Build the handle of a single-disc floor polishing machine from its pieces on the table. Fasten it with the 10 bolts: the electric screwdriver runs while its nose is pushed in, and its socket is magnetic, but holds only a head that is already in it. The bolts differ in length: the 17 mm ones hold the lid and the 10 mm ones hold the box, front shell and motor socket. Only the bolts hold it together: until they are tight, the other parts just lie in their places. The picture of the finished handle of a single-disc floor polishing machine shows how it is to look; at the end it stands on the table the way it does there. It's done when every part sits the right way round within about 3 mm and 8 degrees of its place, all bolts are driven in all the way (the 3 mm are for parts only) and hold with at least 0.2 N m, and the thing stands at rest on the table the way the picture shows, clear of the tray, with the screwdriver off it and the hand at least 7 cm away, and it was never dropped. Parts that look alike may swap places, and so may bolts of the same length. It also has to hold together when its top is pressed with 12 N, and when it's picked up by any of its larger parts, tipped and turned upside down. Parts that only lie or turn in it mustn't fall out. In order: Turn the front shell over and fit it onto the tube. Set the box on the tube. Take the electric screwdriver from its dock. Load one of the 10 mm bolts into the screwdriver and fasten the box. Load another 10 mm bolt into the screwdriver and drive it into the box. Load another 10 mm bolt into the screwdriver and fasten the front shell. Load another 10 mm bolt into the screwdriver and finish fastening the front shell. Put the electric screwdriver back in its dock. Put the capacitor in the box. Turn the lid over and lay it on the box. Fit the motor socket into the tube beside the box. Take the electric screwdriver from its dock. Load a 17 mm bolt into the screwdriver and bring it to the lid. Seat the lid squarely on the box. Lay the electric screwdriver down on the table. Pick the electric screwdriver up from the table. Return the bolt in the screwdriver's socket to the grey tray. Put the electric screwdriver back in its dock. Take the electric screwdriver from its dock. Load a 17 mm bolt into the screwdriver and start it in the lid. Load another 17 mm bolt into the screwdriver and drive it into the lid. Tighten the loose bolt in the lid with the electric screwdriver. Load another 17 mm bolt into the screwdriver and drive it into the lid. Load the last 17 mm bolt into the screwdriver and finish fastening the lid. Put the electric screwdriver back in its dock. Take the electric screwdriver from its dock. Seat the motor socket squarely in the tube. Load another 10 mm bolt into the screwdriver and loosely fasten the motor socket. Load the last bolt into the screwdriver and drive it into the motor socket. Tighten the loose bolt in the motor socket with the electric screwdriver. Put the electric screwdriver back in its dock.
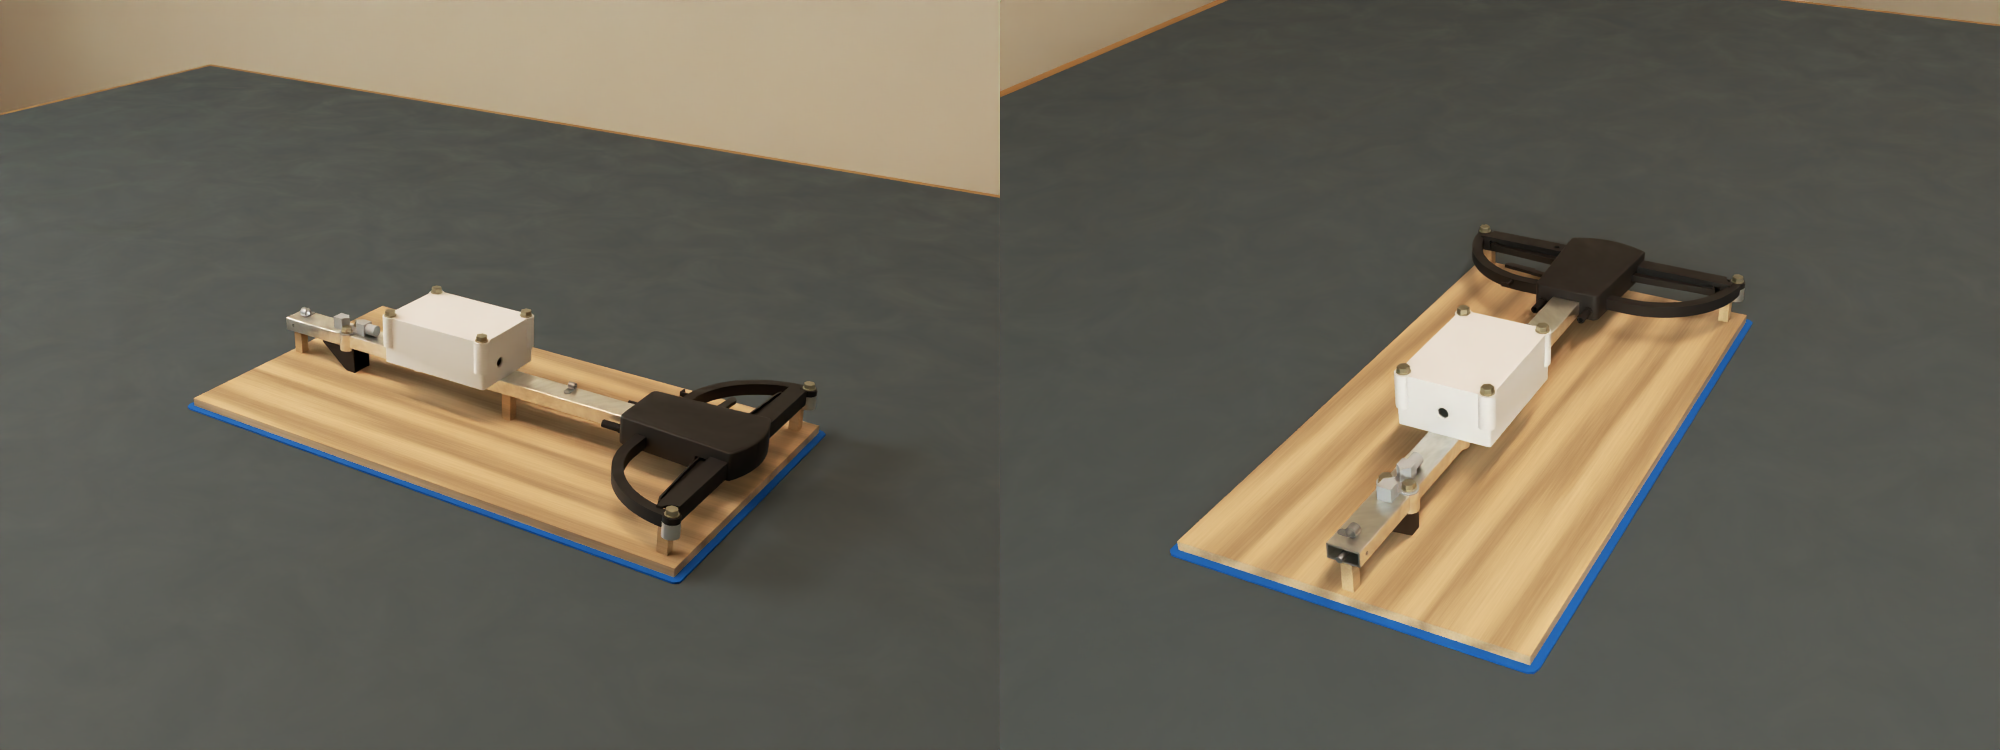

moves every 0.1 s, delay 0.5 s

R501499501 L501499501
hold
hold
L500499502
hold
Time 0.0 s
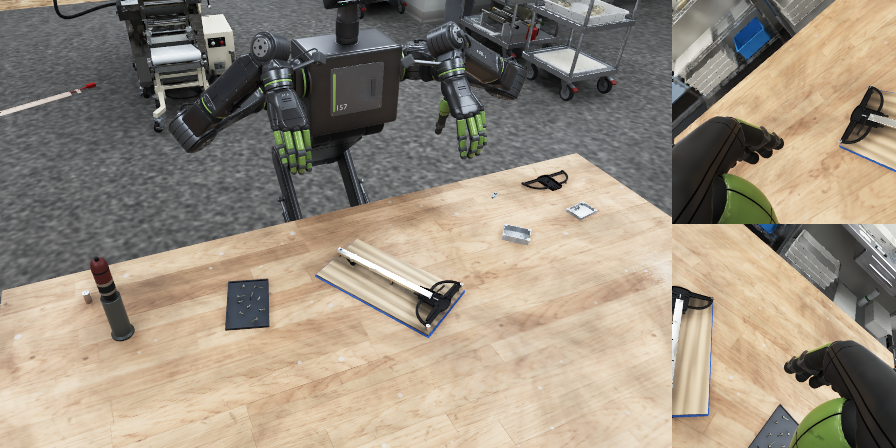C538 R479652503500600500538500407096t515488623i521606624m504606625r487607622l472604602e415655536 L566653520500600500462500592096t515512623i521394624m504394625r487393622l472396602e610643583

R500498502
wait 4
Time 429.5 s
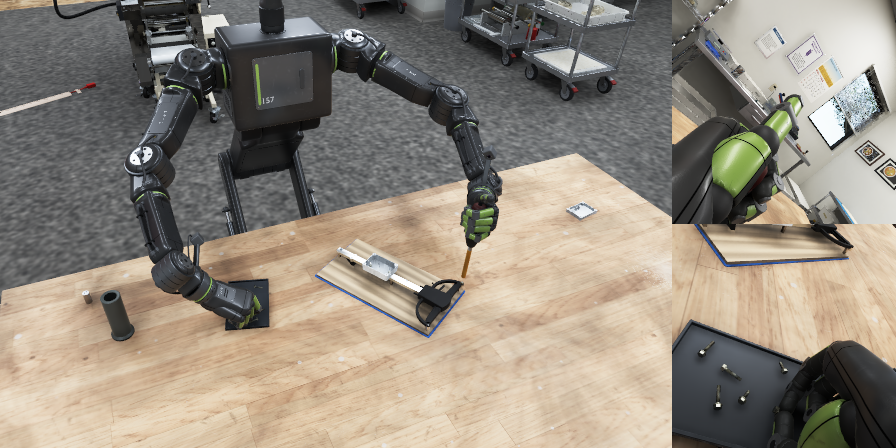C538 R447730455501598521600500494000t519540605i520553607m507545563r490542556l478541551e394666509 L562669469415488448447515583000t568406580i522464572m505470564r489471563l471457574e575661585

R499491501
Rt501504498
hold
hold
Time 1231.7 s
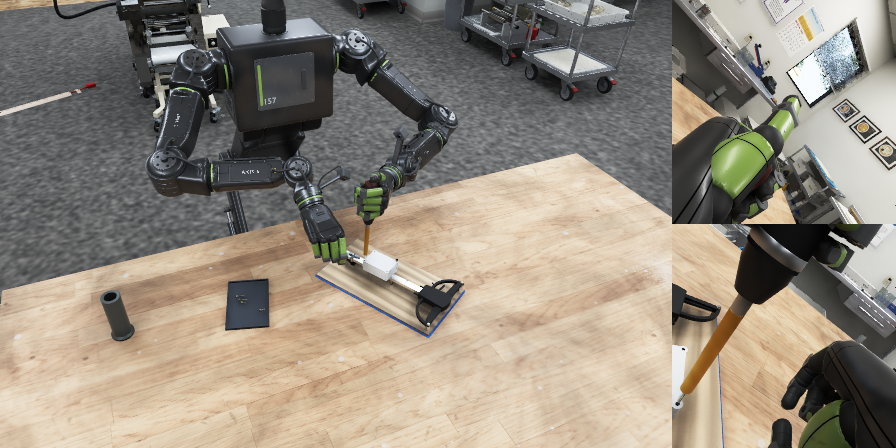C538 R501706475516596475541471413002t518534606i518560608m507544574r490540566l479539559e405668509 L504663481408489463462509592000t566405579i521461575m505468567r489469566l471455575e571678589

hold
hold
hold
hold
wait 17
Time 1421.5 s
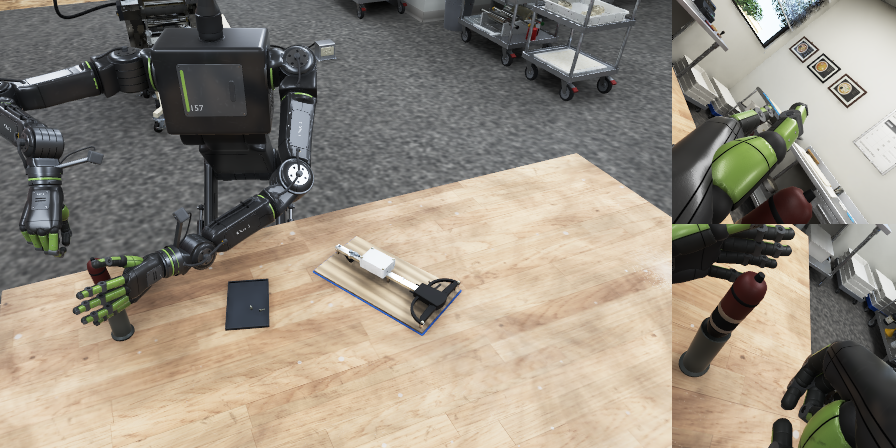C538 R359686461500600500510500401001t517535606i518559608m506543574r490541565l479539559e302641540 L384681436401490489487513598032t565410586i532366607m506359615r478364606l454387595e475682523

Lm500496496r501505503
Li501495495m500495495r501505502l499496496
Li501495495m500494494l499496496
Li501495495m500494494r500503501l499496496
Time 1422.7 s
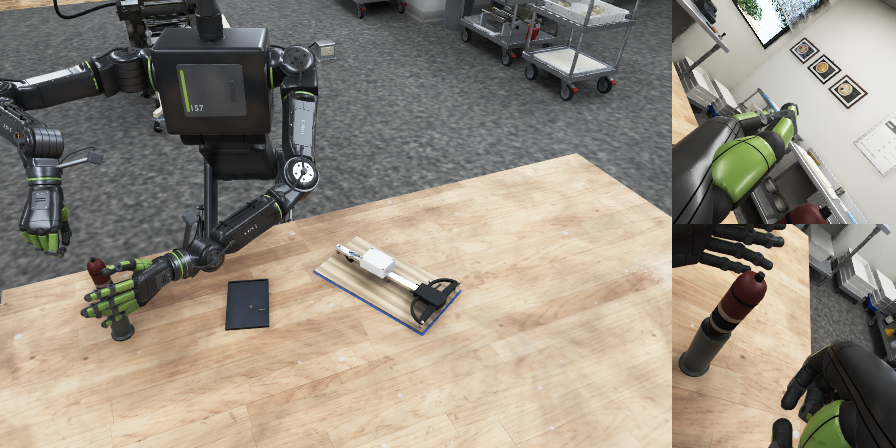C538 R359686461500600500510500401001t517535606i518559608m506543574r490541565l479539559e302641540 L386681435401490489487513598028t560406584i532368608m506360616r481388620l454388595e477681523

Li501496496r500503501
Lm500496496r500503501
hold
Lr500502500
Lm500496496r500502500
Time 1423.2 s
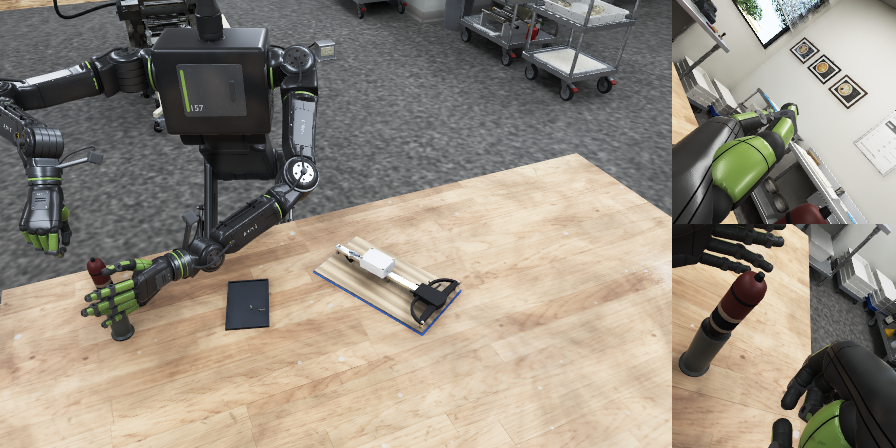C538 R359686461500600500510500401001t517535606i518559608m506543574r490541565l479539559e302641540 L386681435401490489487513598028t560406584i532367608m506360616r482393622l454387595e477681523

Lr500503500
Lr501503501
Lm500496496r501503501
Li500497497m500496495r501503501l499497497
hold
Lr500502500
Li501497497
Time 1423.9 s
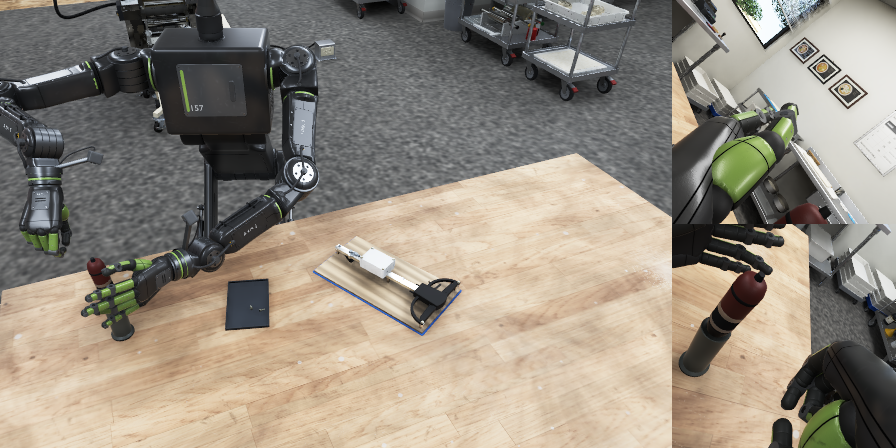C538 R359686461500600500510500401001t517535606i518559608m506543574r490541565l479539559e302641540 L386681435401490489487513598029t560406584i533366607m506359615r482398623l453387594e477681523

Lm500496496r500502500l500498498
Lr500502500
Lr500502500
Lr500502500
Lr500503501
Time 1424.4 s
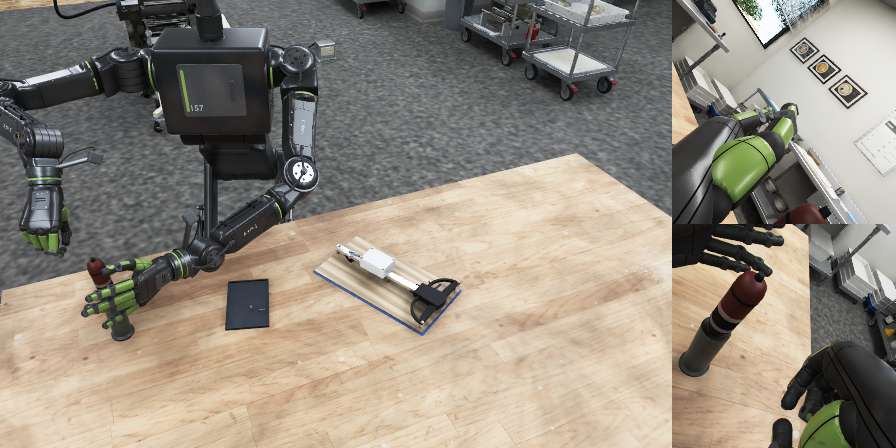C538 R359686461500600500510500401001t517535606i518559608m506543574r490541565l479539559e302641540 L386681435401490489487513598030t560406584i533364605m506358615r483403624l453385593e477681523

Lm500496496
Lt508505503i500500499r496466488l500499499
Lr496466488
Lt507505502
Li500498498r499487491
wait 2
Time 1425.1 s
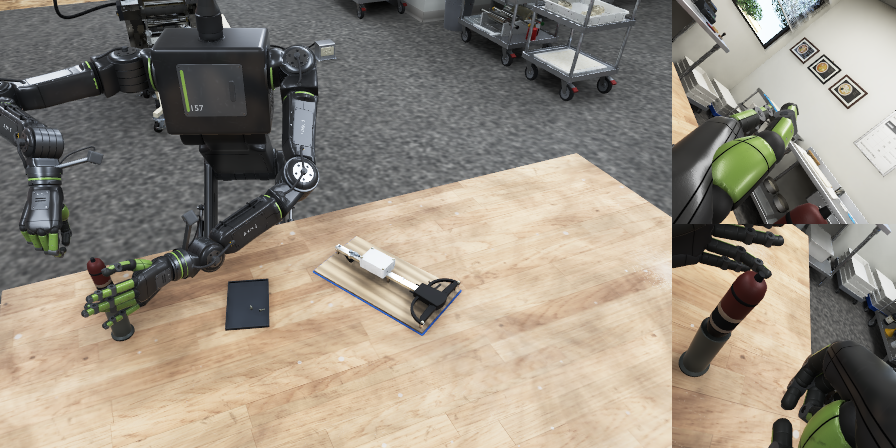C538 R359686461500600500510500401001t517535606i518559608m506543574r490541565l479539559e302641540 L386681435401490489487513598030t560406584i533364605m506358614r483405625l453385593e477681523

hold
hold
hold
hold
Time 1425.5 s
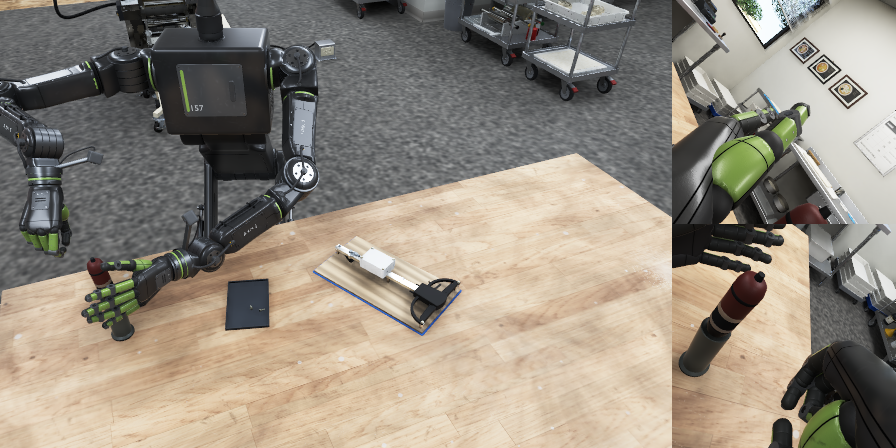C538 R359686461500600500510500401001t517535606i518559608m506543574r490541565l479539559e302641540 L386681435401490489487513598035t569412587i533367607m506358614r479369610l454386593e477681523

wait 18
L502499502
L506501505502500500500
L510503508504500500500
L511504511505501500500
L508504513505501500500
L500501512
L494500509502500500500
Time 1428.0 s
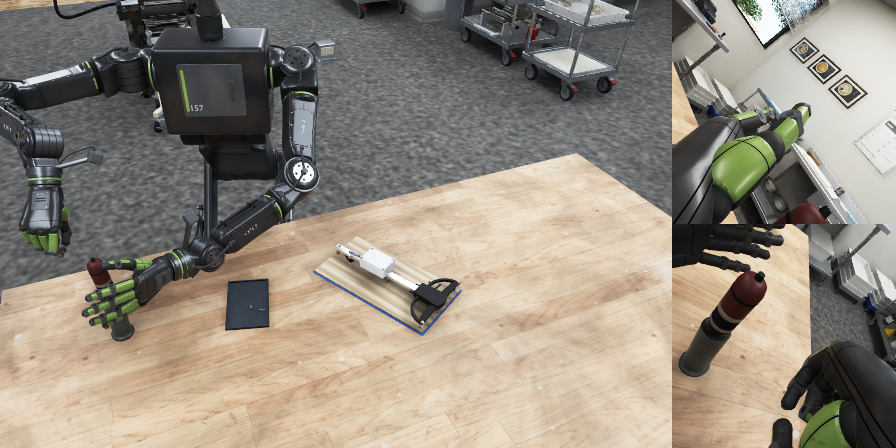C538 R359686461500600500510500401001t517535606i518559608m506543574r490541565l479539559e302641540 L387681436401490489487512598035t569412587i533366607m506358614r479366608l454386593e478682523

L493499506
L495499504
hold
hold
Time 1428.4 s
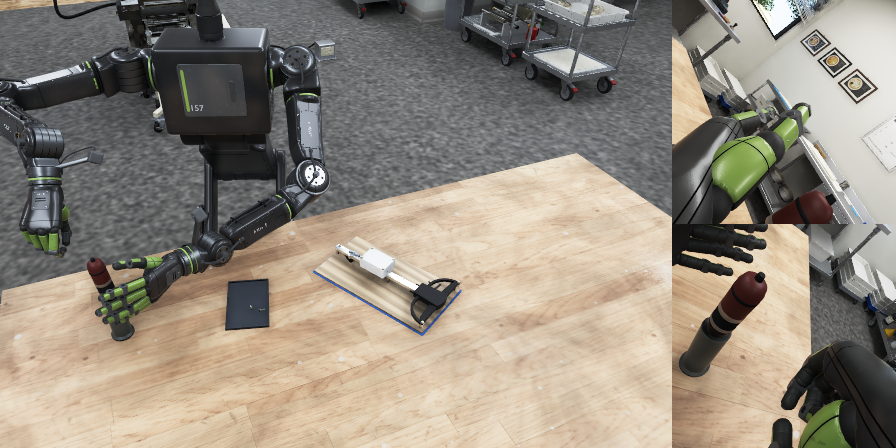C538 R359686461500600500510500401001t517535606i518559608m506543574r490541565l479539559e302641540 L389683440401491488488506599035t569412587i533366607m506358614r479366608l454386593e483686526

hold
hold
hold
hold
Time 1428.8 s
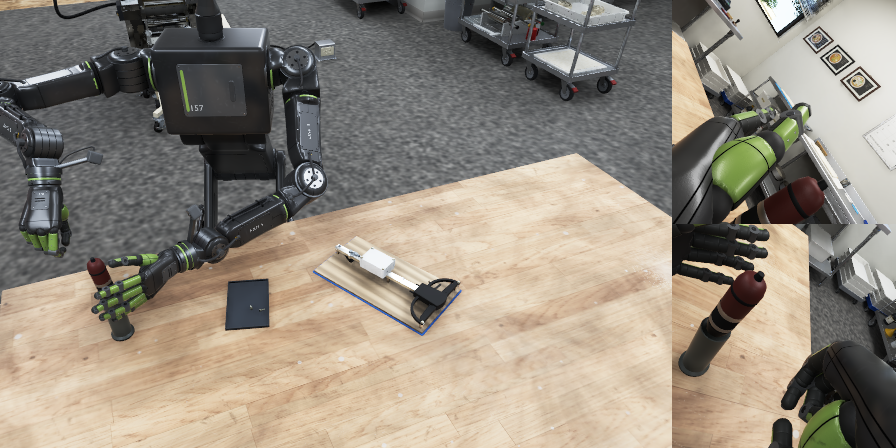C538 R359686461500600500510500401001t517535606i518559608m506543574r490541565l479539559e302641540 L387683442401491488488505599035t569412587i533366607m506358614r479366608l454386593e481688527

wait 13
L500498502
L496498503
L491497505
L486497508
L483497509
L483497509
L485498508
L488498507
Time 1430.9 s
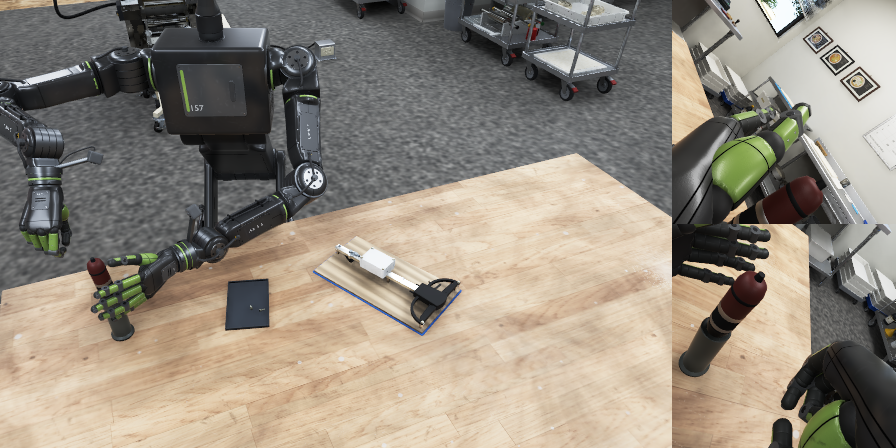C538 R359686461500600500510500401001t517535606i518559608m506543574r490541565l479539559e302641540 L385683442401491488488504599035t569412587i533366607m506358614r479366608l454386593e480689528

L491498506
L493497504
L496498503
Ll499499499
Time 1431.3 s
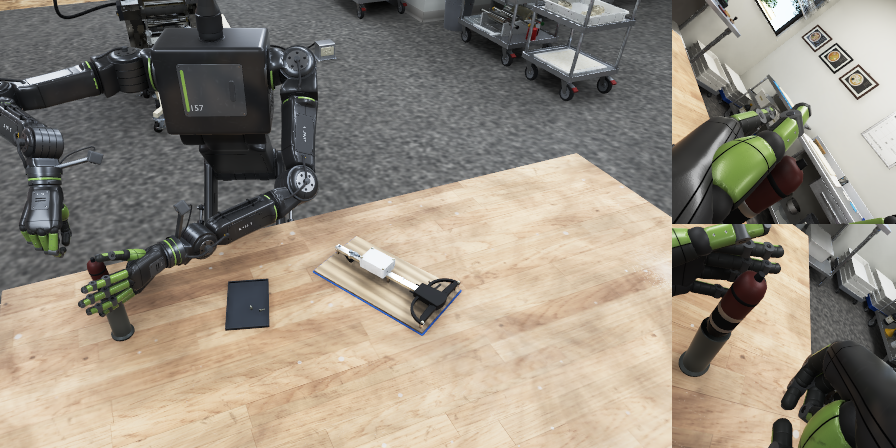C538 R359686461500600500510500401001t517535606i518559608m506543574r490541565l479539559e302641540 L378682445401491488488505599035t569412587i533366607m506358614r479366608l454386593e473692530

L500499502l499500499
Ll499500499
Ll500499498
Lm500497497l501501501
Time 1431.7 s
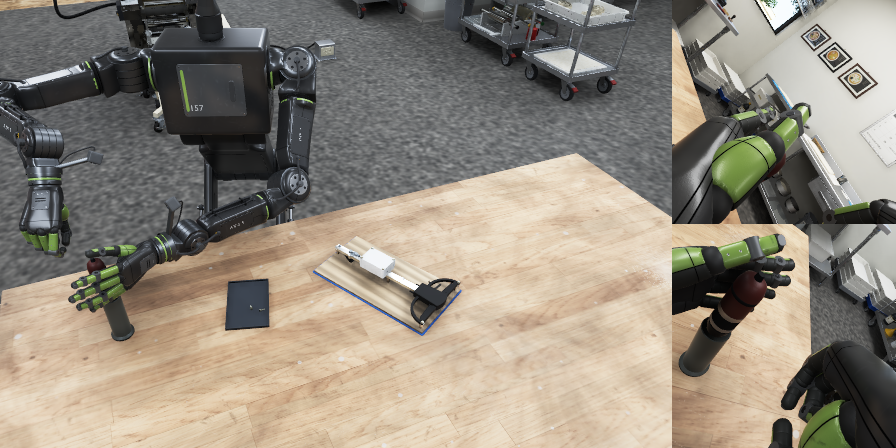C538 R359686461500600500510500401001t517535606i518559608m506543574r490541565l479539559e302641540 L374682447401491488488505599035t569412587i533366607m506358614r479366608l454386593e470693532

Lt499499499i498507504m500501500r500500501
Lt498496497i494527508m500518507r502511506l502506504
Lt496494496i492544501m499541505r505532509l507518507
Lt496494496i493542490m499550494r507547500l512533504
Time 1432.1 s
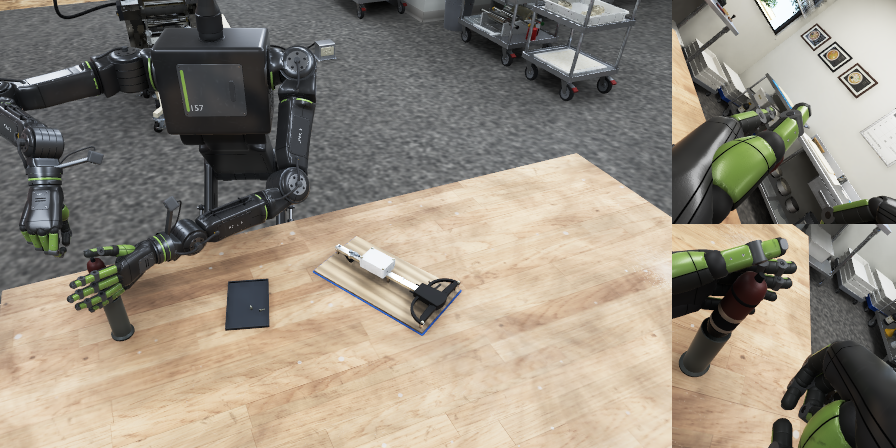C538 R359686461500600500510500401001t517535606i518559608m506543574r490541565l479539559e302641540 L374682447401491488488505599035t569412587i533366607m506358614r479366608l453385592e470693532

Lt497496497i497521490m499532490r505538493l511534497
Lr503522490l507524492
Lt499499498i500502498m500505496l503513492
Lt500500499i500502498r500503498l502507495
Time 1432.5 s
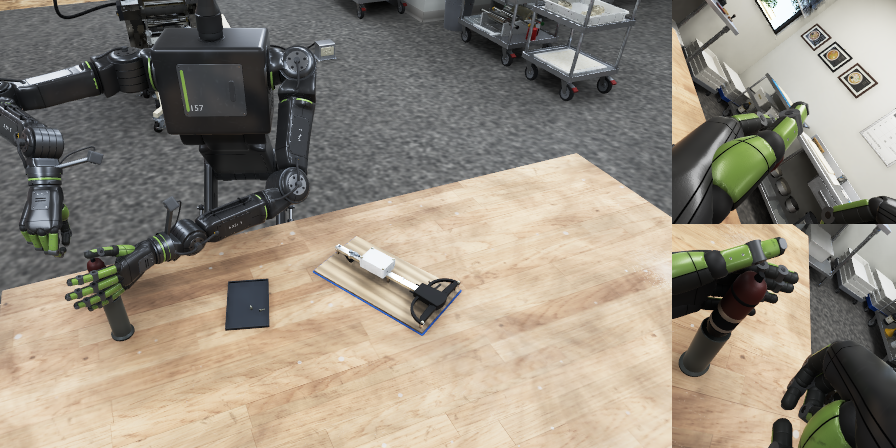C538 R359686461500600500510500401001t517535606i518559608m506543574r490541565l479539559e302641540 L374682447401491488488505599005t567409584i526397617m505381623r481381615l456394597e470693532

Lt501500499l501505496
hold
Li499513493m500515492r501514492l500502499
Ll499500500
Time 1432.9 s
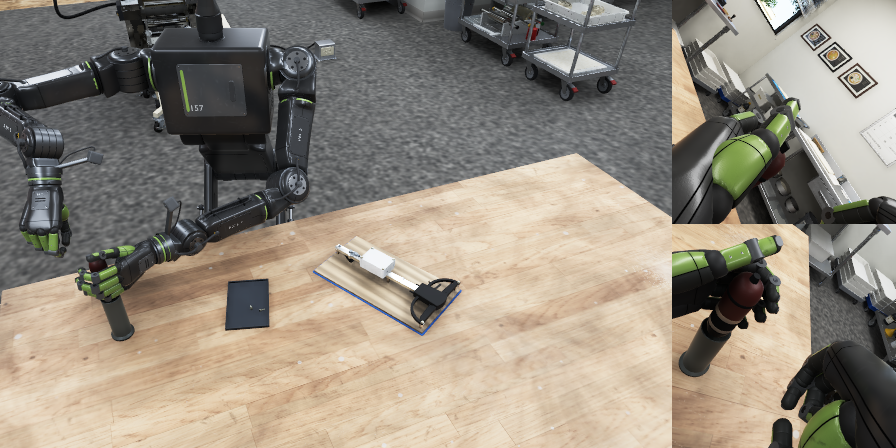C538 R359686461500600500510500401001t517535606i518559608m506543574r490541565l479539559e302641540 L374682447401491488488505599000t564405581i523418606m504414613r487421606l468429593e470693532

Li500512492m500514492r501513492
Li500510491m500511490r500510490
Li500509491m500510489r500509490
Li500499501m501508489
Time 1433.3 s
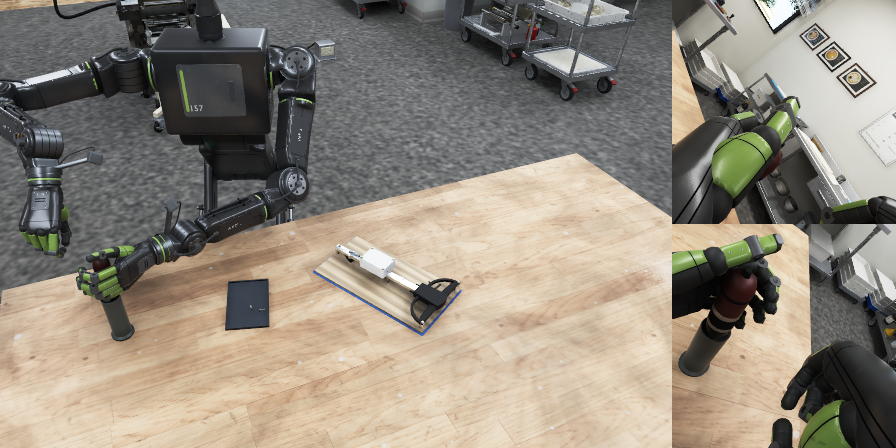C538 R359687461500600500510500401001t517535606i518559608m506543574r490541565l479539559e302641540 L374682447401491489488505599000t565405580i523423603m505420609r487425604l469431591e470693531

Lm501507489r500498503
Li500501499m500501499r500501499l501505496
Lt498499500i500502498m500501498
Li500503497m500502498l501505497
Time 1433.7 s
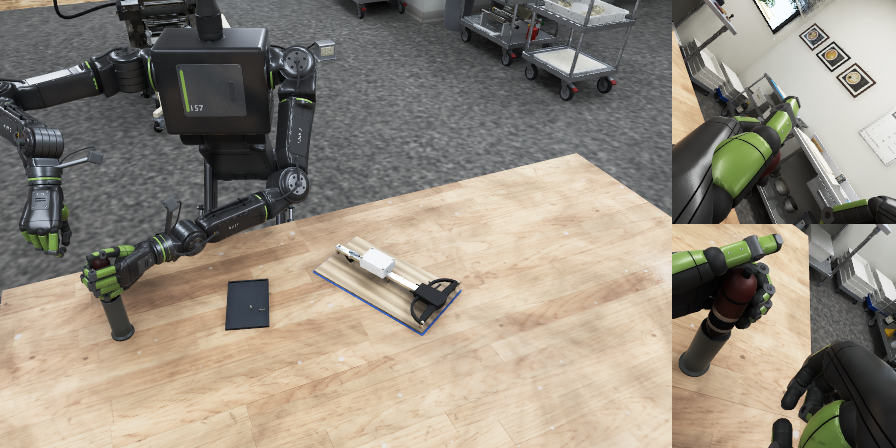C538 R359686461500600500510500401001t517535606i518559608m506543574r490541565l479539559e302641540 L374682447401491489488505599000t565405580i522438592m505440593r488443590l468430591e470693531

Li500503497m500502497r500502497
Li500503496m500502496r500503497l501504498
Li500503496m500502496r500502497l501504498
L501497502t501500500i500503497r501502497
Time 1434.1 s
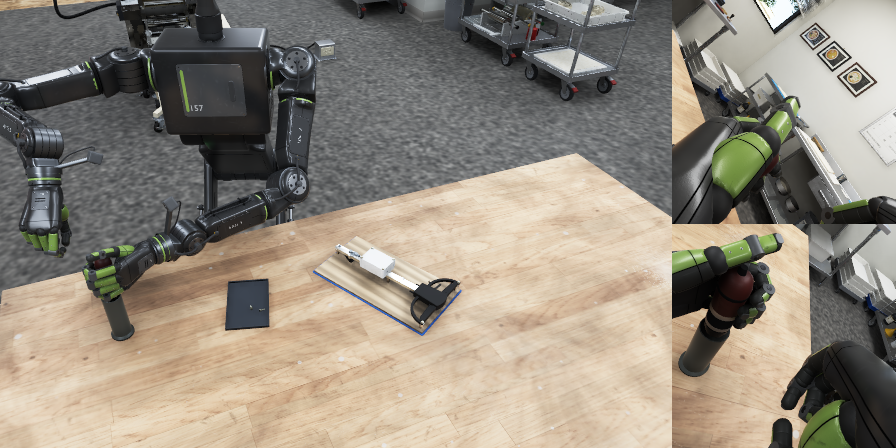C538 R359687461500600500510500401001t517535606i518559608m506543574r490541565l479539559e302641540 L374682447401491489488505599000t564404580i522438593m505442590r488443590l468433589e470693531

L501494502m500502497
L501490502i500502497m500502497r500502497l500503498
L502484503i500502497m500502497
L502478503m500502497
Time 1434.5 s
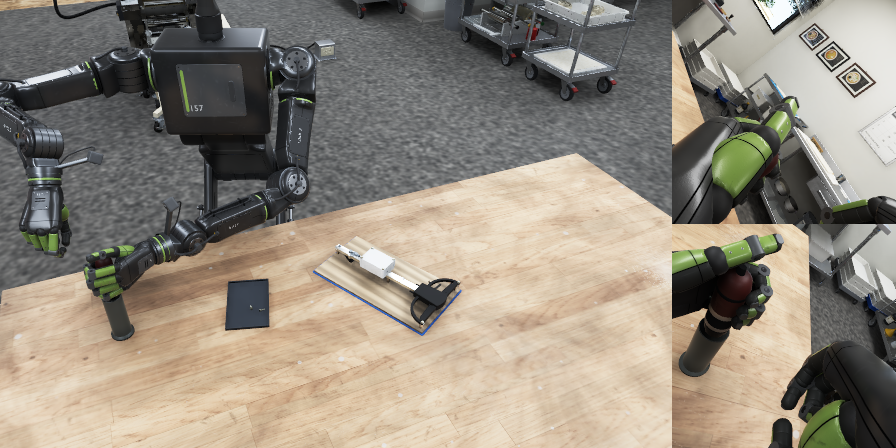C538 R359686461500600500510500401001t517535606i518559608m506543574r490541565l479539559e302641540 L374682447401491489488506599000t564404580i523440590m505445589r487445588l469435588e470692531

L502473502i500502497m500502497r500502498
L501468501m500502497r500501498
L501466500i500502497m500502497r500502497e499491492
L500465501m500502497l500501499e502487489
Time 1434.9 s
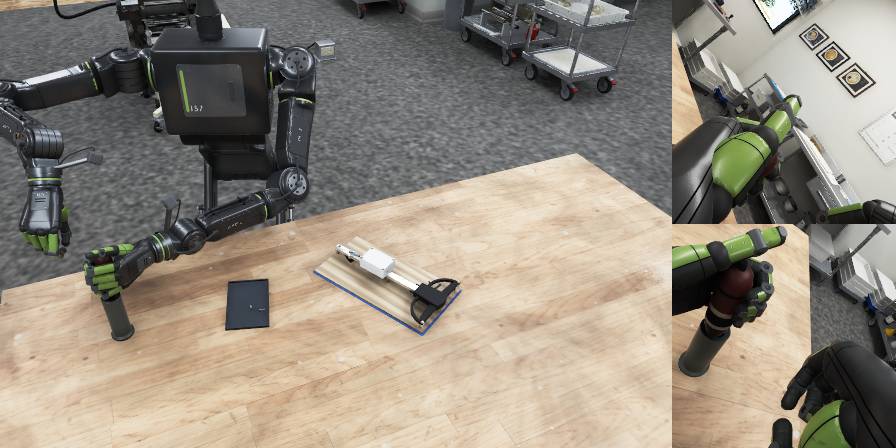C538 R359687461500600500510500401001t517535606i518559608m506543574r490541565l479539559e302641540 L374678447401491489489505599000t566404579i523443588m505448587r488447586l469437587e470692531

L500465502i499502497m500502497e503485488
L500465502m500501497r500501497l500501499e504483487
L501466502i499502497m500501497r500501497
L501467503m500501497r500501497l501501499e502484489
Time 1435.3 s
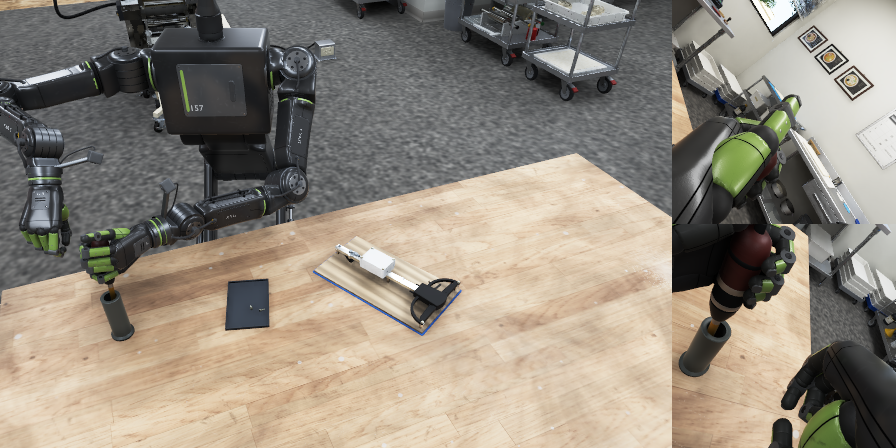C538 R359686461500600500510500401001t517535606i518559608m506543574r490541565l479539559e302641540 L374665447401491489488505599000t566404579i523445587m505450585r488450585l469438586e470691530

L501472502m500501497r500501497l501501499
L501480501i500502497m500501497r500501497l500501499
L501488501m500501497r500501497l500501499
Lm500501497r500501497l500501499
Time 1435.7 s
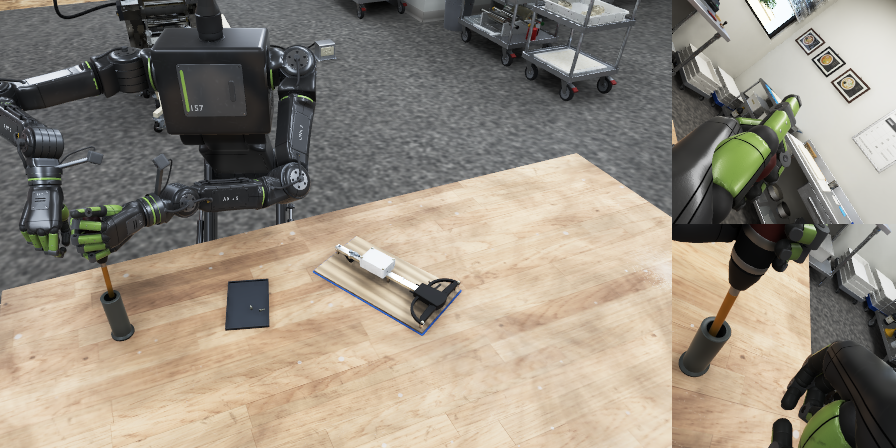C538 R359687461500600500510500401001t517535606i518559608m506543574r490541565l479539559e302641540 L374653447401491488488505599000t566404579i522446587m505452584r488451583l469438585e471685525

Li500502497m500501497r500501497l500501499
Lm500501497r500501497l500501499
Lm500501497r500501497l500501499
Li500502497m500501496r500501497l500501499
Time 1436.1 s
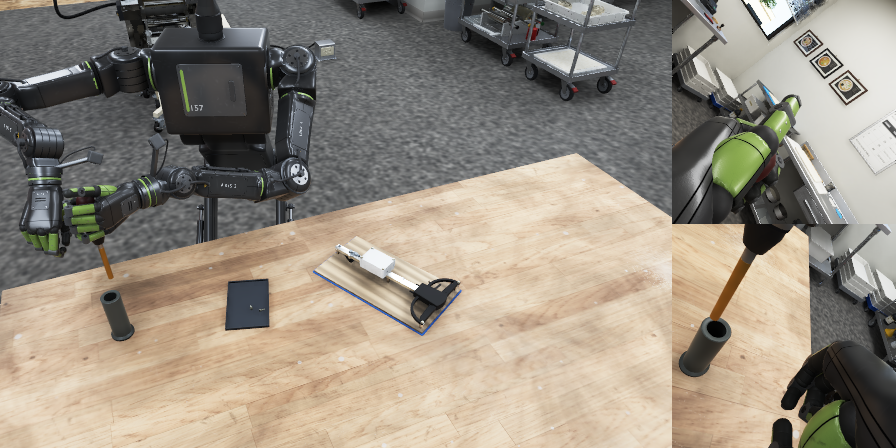C538 R359686461500600500510500401001t517535606i518559608m506543574r490541565l479539559e302641540 L374645447401491488488504599000t566404579i522448586m505453583r488453582l469440584e471681523

Ll500501499
Lm500501496r500501497l500501499
L501498501i500502497
Lm500501496r500501497l500501499
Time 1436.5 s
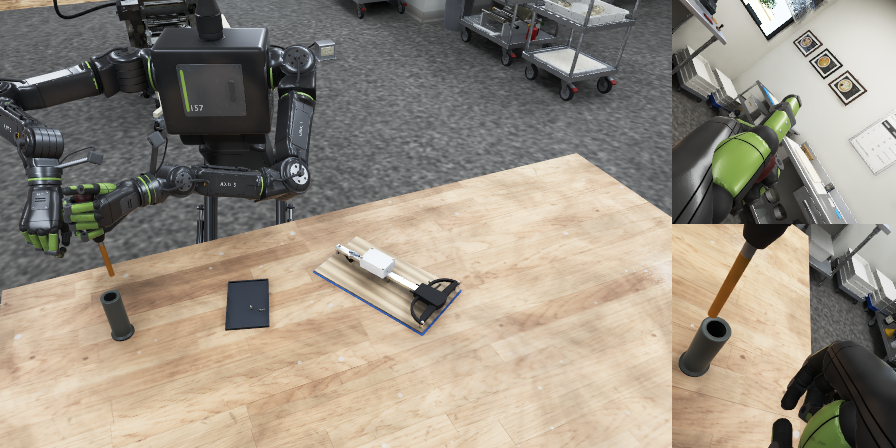C538 R359686461500600500510500401001t517535606i518559608m506543574r490541565l479539559e302641540 L374644447401491488488504599000t566405579i522449585m505455581r488455580l469441583e471681523

hold
Li500502497m500501496r500501497
Ll500501499
Lr500501497
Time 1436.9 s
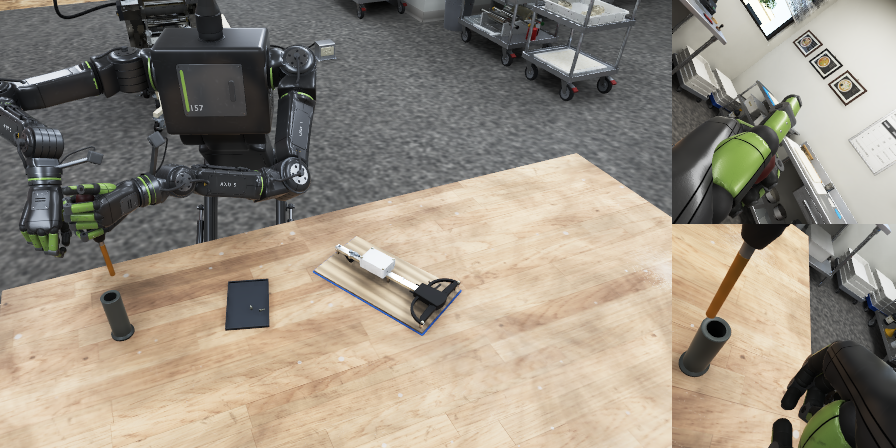C538 R359686461500600500510500401001t517535606i518559608m506543574r490541565l479539559e302641540 L374645447401491488488504599000t566405580i522450584m505456580r488457579l469442582e471681523

Li500501497m500501496
Lr500501497l501501499
Li500501497
hold
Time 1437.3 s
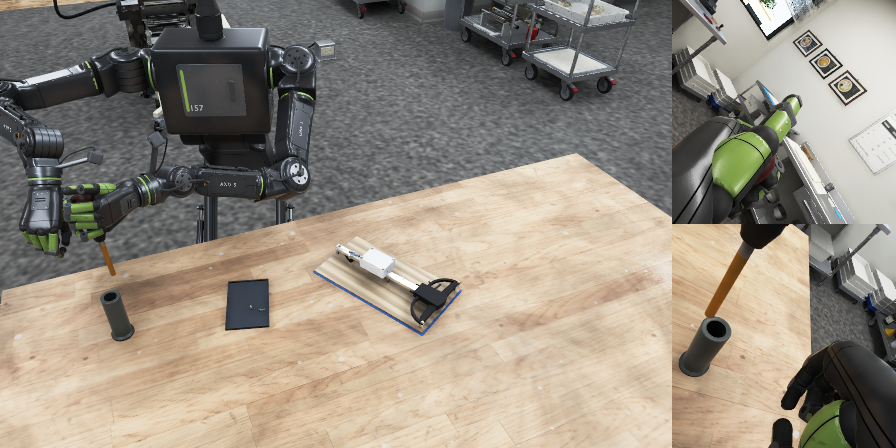C538 R359686461500600500510500401001t517535606i518559608m506543574r490541565l479539559e302641540 L374644447401491488488504599000t567405579i522451584m505458579r488458578l469443581e471681523

Li500501497m500501496r500501497l500501499
hold
Li500501497
Li500501497r500501497l500501499
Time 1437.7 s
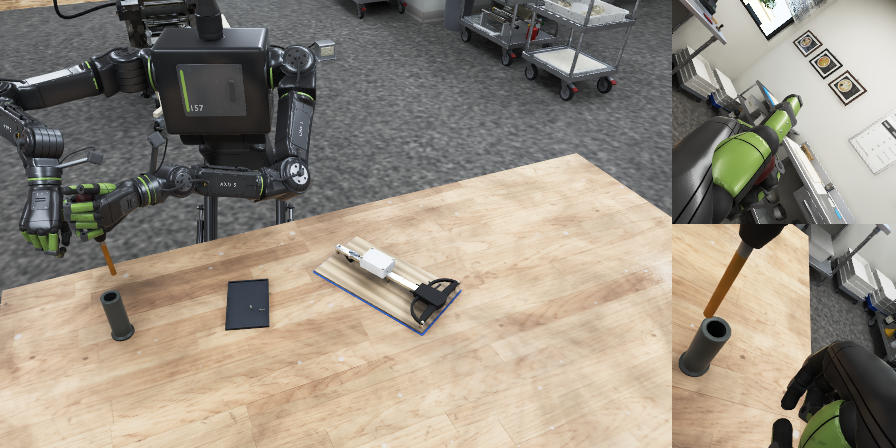C538 R359686461500600500510500401001t517535606i518559608m506543574r490541565l479539559e302641540 L374644447401491488488504599000t567405579i522452583m505458578r488459577l470444580e471681523

Lm500501496
Li500501497
Lr500501497l500501499
Li500501497m500500496
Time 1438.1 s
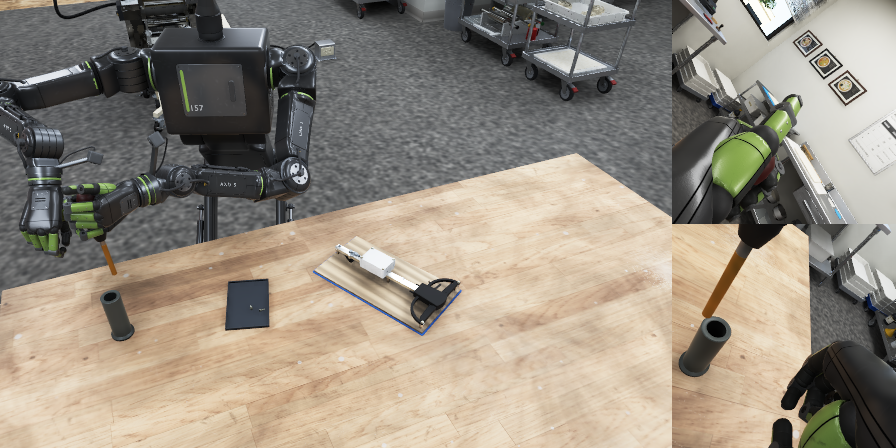C538 R359686461500600500510500401001t517535606i518559608m506543574r490541565l479539559e302641540 L374644447401491488488505599000t567405579i522452583m505459578r488460576l470444580e471681523

hold
Li500501497r500500497l500501499
Lm500500496
hold
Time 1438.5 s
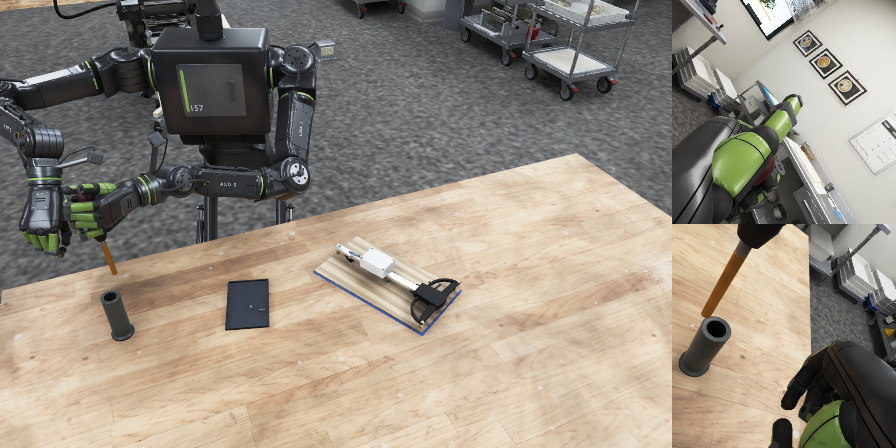C538 R359686461500600500510500401001t517535606i518559608m506543574r490541565l479539559e302641540 L374644447401491488488505599000t567405579i522453583m505460577r488461576l470445579e471681523

Li500501497
Ll500501499
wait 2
Lm500500496
Lr500500497
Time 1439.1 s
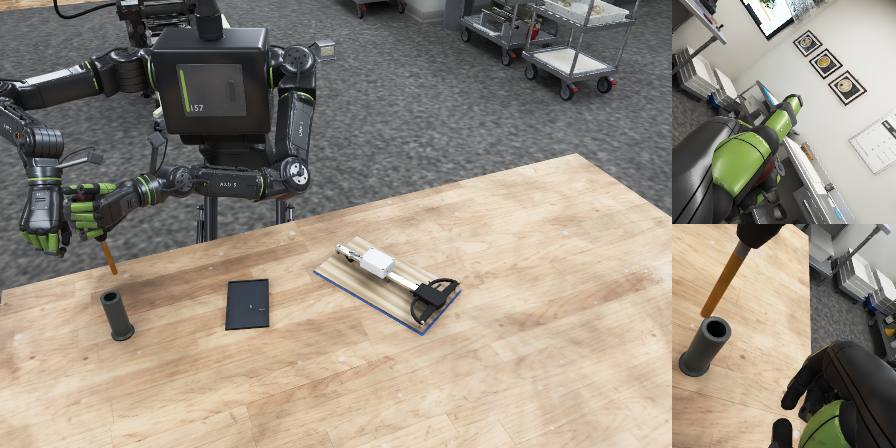C538 R359686461500600500510500401001t517535606i518559608m506543574r490541565l479539559e302641540 L374644447401491488488505599000t567405579i522454582m505460577r488461575l470446579e471681523

hold
hold
hold
Li500501497
hold
hold
Lr500500497
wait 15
B500503503
B498511515
B495524532
B492537548
B490546559
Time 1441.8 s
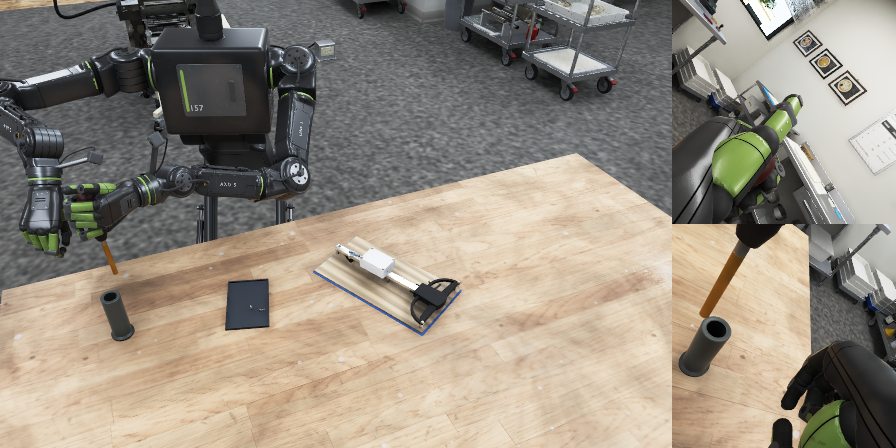C538 R359686461500600500510500401001t517535606i518559608m506543574r490541565l479539559e302641540 L374644447401491488488505599000t567405579i522454582m505461576r488462575l470447579e471681523

B489551566
B488551567
B489548562
B491540553
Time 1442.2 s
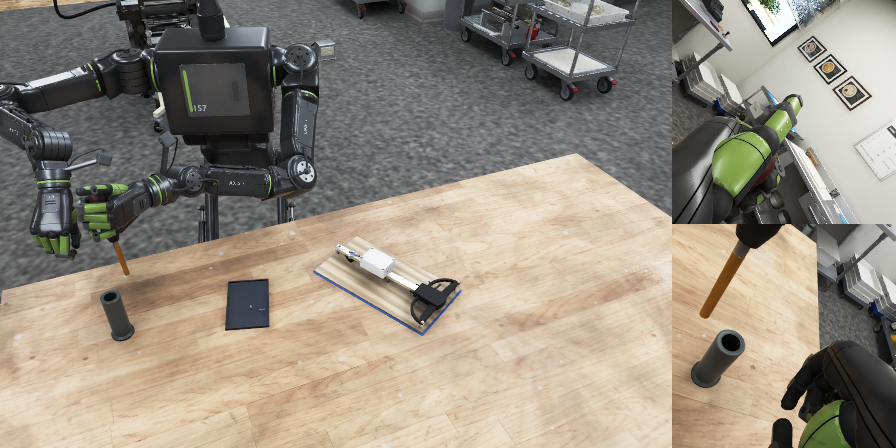C538 R379687458501600500518500402001t517535606i518559608m506543574r490541565l479539559e316641532 L394645446402491480480504598000t567405579i522454582m505461576r488462575l470447579e487681530

B494529539
B497516522
hold
hold
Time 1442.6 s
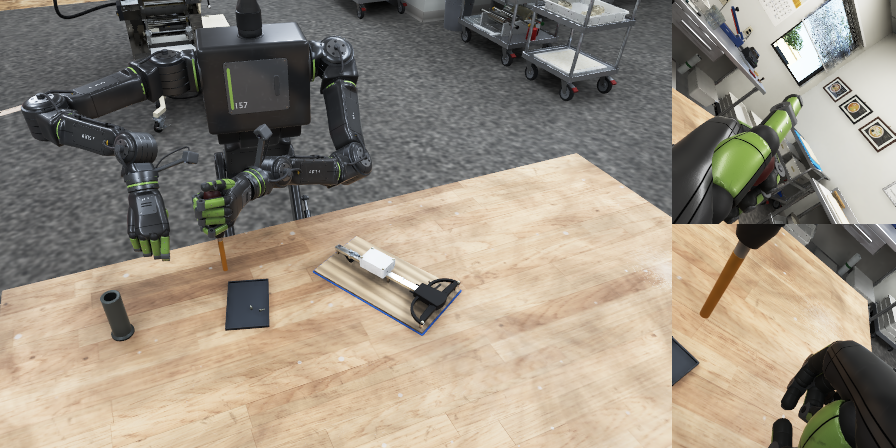C538 R430686460500600500537500407001t517535606i518559608m506543574r490541565l479539559e352641520 L448644451408490462461504592000t567405579i522454582m505461576r488462575l470447579e520681550

hold
hold
hold
hold
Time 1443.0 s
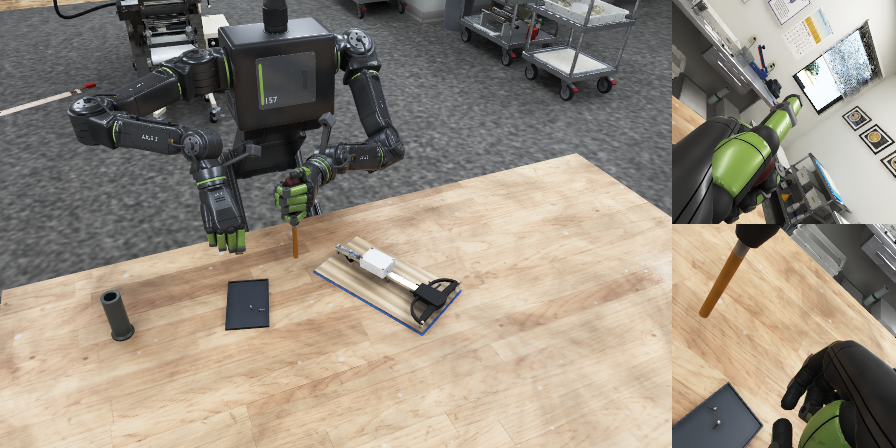C538 R449686463500600500544500410001t517535606i518559608m506543574r490541565l479539559e367641517 L467644456411490455454505589000t567405579i522454582m505461576r488462575l470447579e532681559

hold
hold
hold
hold
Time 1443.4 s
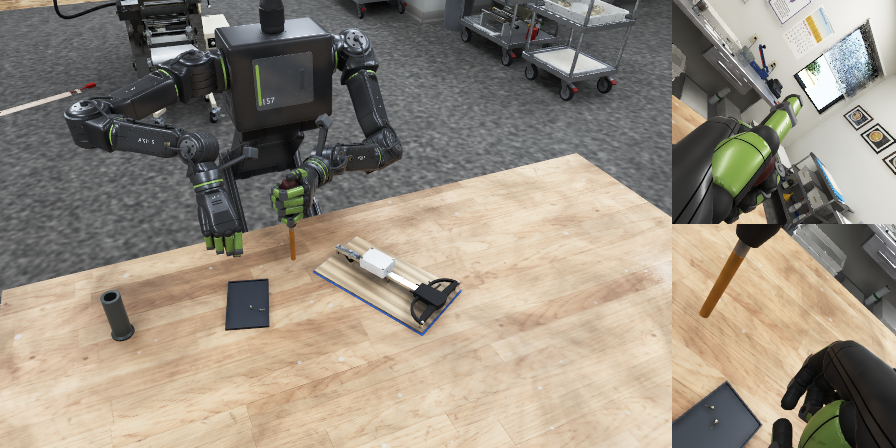C538 R447687462500600500544500410001t517535606i518559608m506543574r490541565l479539559e366641517 L465645455411491455454505589000t567405579i522454582m505461576r488462575l470447579e531681559

hold
hold
hold
hold
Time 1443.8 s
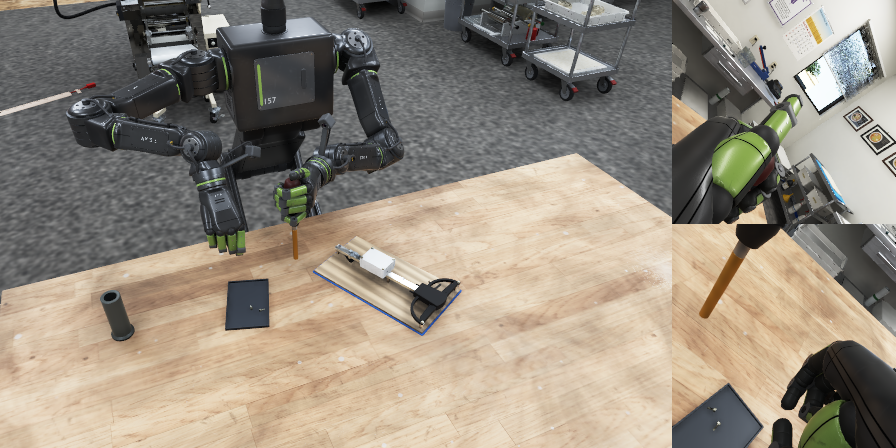C538 R447686463500600500544500410001t517535606i518559608m506543574r490541565l479539559e366641517 L466645455411491455454504589000t567405579i522454582m505461576r488462575l470447579e531681559

hold
hold
hold
hold
